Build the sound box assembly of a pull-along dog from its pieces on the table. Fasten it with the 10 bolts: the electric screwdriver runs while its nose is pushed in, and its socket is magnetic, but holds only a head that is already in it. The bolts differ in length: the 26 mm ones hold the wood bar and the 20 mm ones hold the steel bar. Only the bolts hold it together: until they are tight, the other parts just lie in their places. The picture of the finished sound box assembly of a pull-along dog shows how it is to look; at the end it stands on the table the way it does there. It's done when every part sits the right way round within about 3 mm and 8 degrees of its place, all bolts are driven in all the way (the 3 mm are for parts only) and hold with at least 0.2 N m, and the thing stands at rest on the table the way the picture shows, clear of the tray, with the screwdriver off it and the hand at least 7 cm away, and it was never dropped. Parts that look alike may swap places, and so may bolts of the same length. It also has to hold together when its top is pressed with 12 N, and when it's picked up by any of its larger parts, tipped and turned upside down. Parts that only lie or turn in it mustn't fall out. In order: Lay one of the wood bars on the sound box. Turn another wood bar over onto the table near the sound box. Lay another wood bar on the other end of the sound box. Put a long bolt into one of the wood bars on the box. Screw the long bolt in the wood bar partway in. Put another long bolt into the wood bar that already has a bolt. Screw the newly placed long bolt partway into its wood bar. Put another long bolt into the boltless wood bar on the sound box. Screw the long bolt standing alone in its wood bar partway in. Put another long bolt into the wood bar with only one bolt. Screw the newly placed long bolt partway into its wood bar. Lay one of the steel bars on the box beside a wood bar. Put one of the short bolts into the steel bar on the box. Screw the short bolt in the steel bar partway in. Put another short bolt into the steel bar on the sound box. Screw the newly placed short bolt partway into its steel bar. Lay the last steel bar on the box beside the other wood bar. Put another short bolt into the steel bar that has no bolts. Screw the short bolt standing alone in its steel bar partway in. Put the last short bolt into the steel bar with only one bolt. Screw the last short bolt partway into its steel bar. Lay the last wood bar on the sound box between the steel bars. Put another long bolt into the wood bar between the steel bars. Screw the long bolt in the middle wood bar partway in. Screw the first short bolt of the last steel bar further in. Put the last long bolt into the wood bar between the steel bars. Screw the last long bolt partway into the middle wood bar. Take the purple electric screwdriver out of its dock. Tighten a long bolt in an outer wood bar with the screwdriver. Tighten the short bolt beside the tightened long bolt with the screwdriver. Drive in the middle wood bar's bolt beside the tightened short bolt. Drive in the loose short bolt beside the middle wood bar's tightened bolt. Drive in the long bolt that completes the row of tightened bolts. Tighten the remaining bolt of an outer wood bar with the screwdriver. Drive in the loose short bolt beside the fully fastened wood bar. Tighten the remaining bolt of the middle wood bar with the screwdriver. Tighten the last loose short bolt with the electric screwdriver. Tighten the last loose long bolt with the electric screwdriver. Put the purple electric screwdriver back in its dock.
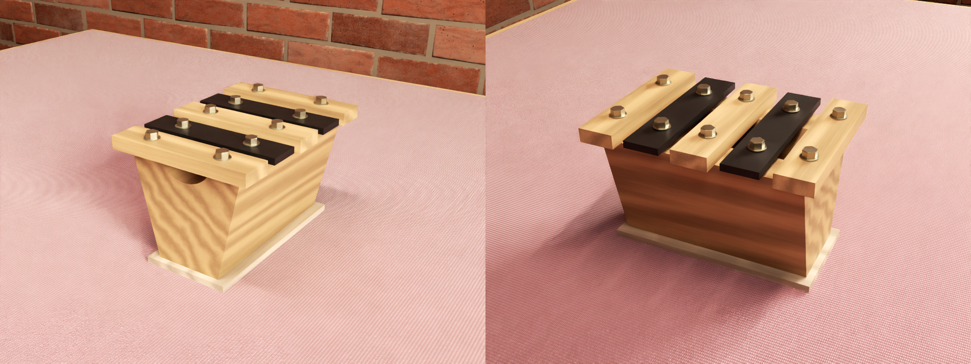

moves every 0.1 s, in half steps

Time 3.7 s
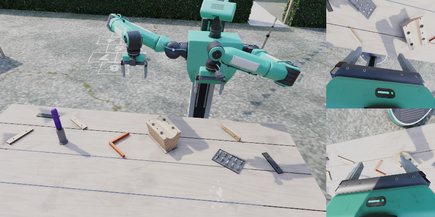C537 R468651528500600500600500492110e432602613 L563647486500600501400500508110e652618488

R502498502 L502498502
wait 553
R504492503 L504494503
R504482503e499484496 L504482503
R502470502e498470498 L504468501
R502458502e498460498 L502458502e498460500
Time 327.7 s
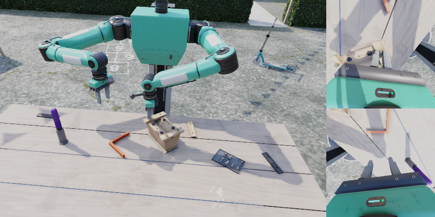C537 R432665488501600500444500417046e355621540 L490693491500600499490500600010e575600481

hold
hold
hold
hold
hold
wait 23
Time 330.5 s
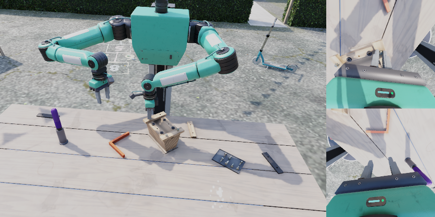C537 R432665488501600500444500417046e355621540 L490693491500600499490501600010e575600481

hold
hold
hold
hold
L502496502500500500511
hold
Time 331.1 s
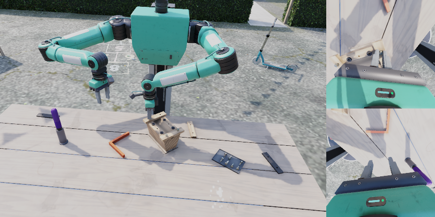C537 R432665488501600500444500417046e355621540 L490693491500600499490501600020e575600481

hold
hold
hold
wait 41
L502494502
L502490502
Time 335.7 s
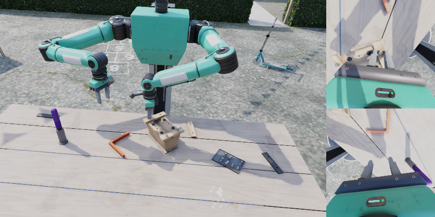C537 R432665488501600500444500417046e355621540 L490692491500600499490500600021e575600481

L502480500500496500500
L504470499500490498500
L513462494501472496500
L526460491499454494500
L535468486500440492500
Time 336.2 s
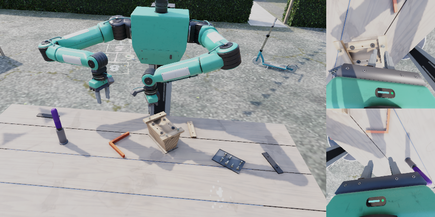C537 R432665488501600500444500417046e355621540 L493684489504600500465502594021e577595482

L540478483500430492500
L542488482498426489500e520486504
L545492480498426489500
L544494484498426489500
L543496486498426489500
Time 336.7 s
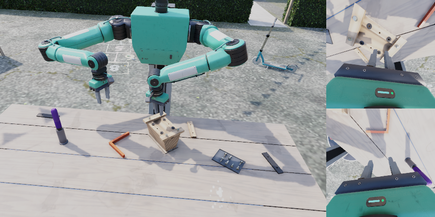C537 R432665488501600500444500417046e355621541 L505681484512599504414509549021e584592483

L541494486498426489500e519492506
L540494483496426489500
L542494482494426487500
L543496480494426487500
L540500481492426488500e515492505
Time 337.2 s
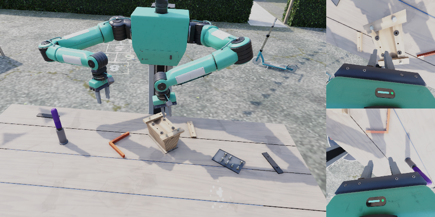C537 R432665488501600500444500417046e355621540 L515680478519598511404520482021e589590485

L540500481490426486500
L540498481489428486500
L542498484487428485500
L542500484485428483500
L540502483485430483500e502490502
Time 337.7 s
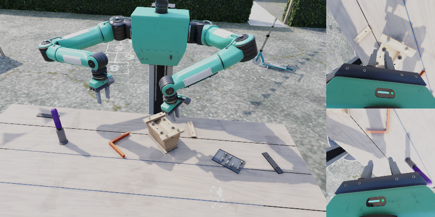C537 R432665488501600500444500417046e355621540 L526681473525596514441526424021e594587486

L538502483485430481500
L538500485483430481500
L540504485482430478500
L540506483482432478500
L542508484482430478500
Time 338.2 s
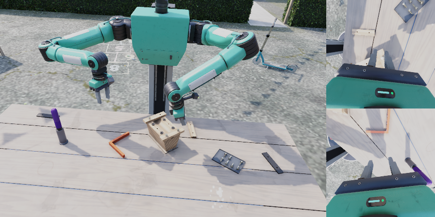C537 R432665488501600500444500417046e355621540 L536682468533593518506517402021e594585487

L540506483482432478500e492496498
L540508483482432476500
L538508485481432474503e505524497
L538510485481432474500
L540512483481432474500
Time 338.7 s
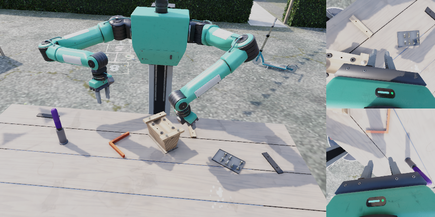C537 R432665488501600500444500417046e355621541 L547685463540588526566492425024e595587486

L540512481479434473496e509532498
L538514483479434473495
L540516483477434473500
L538512485475436473500
L536510482475436471500
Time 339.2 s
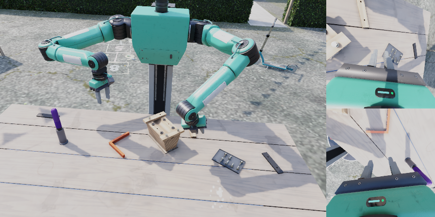C537 R432665488501600500444500417046e355620541 L557689458543583534590461481019e597592486

L536512481475436471500e502532498
L538516481475436471500
L540516483473438470500
L538516483473438468500
L536520482472438466500
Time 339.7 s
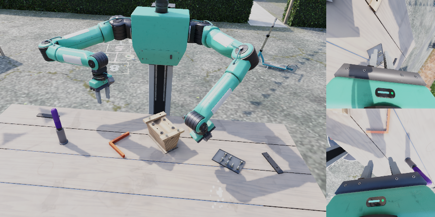C537 R432665488501600500444500417046e355621541 L567693453544580541567440543019e597598486

L536522482472440464500
L536522481472442464500e493542497
Re503502496 L538522481473444462500
L542522482471442460500e486540497
Re502494498 L538522483471444460500
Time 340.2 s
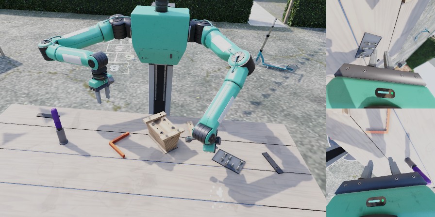C537 R432665488501600500444500417046e355620541 L577699447548574547509443581019e595605485

L541532489471446458500
L537528487472446456500
L536522484471446458500
L537524487471446460500
L535522486473446460500
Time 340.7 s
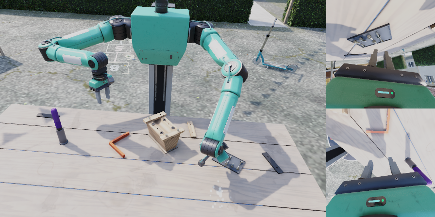C537 R432665488501600500444500417046e355621541 L587707442550568554448474581019e589616485

L531520486476452465500
L525518488479462470500
L520518494484472477500
L511522496490482486500
L506524499495492493500
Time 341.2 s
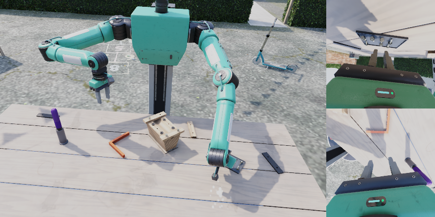C537 R432665488501600500444500417046e355621541 L592713439548565559423498564019e581627485

L504524503
L504516503498500500500
hold
hold
hold
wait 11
